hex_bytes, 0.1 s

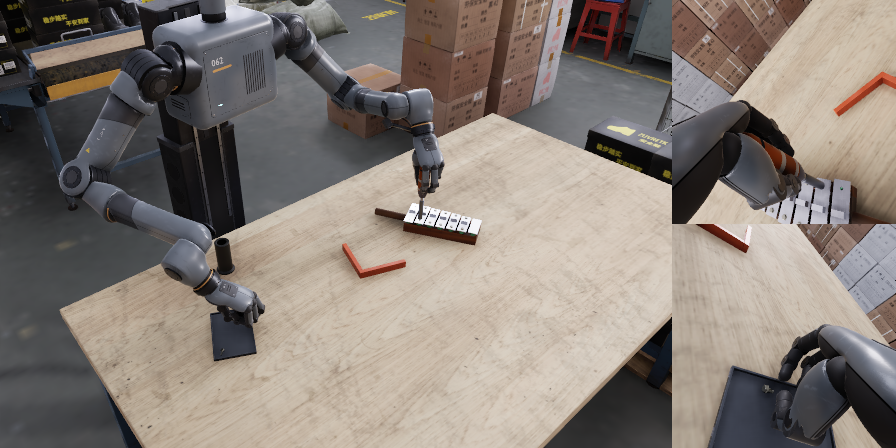R -224 971 936, 2 100 1, 100 -2 -10, 3, tips 17 33 107, 25 60 109, 6 44 75, -13 40 66. L 232 830 1308, 0 100 3, -32 -3 95, 21, tips 17 -27 124, 25 -64 124, 6 -65 124, -14 -43 56. Base. Camera 991, 0 59 81, 100 1 0

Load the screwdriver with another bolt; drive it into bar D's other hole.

800800800800800800F808008008008008008008008008008008008008097FE800800800800EF1800800800800800800800800800800800800800800800
